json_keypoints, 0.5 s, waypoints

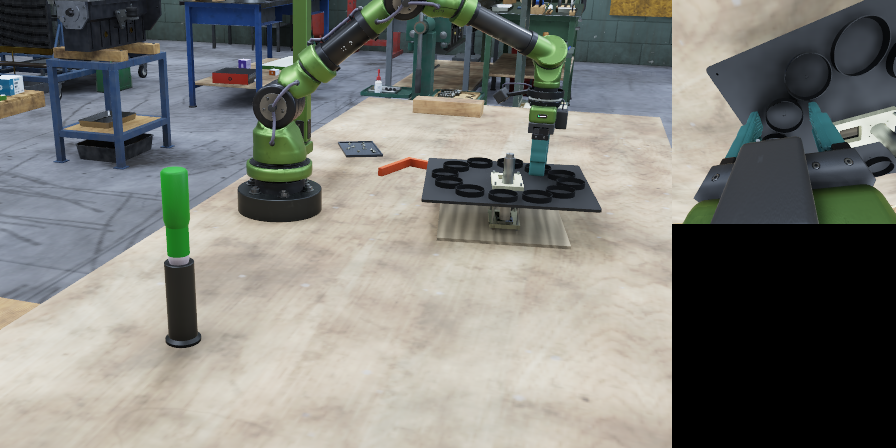R 493 162 99, 0 0 -100, 0 -100 0, 68. Camera 563 -1418 504, -28 90 -33, 95 30 1
{"arm": {"points": [493.0, 161.9, 218.7, 492.8, 205.7, 98.6, 492.8, 117.7, 98.7]}}

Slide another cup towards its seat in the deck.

{"arm": {"points": [493.0, 161.9, 218.7, 492.8, 192.2, 98.6, 492.8, 131.3, 98.7]}}
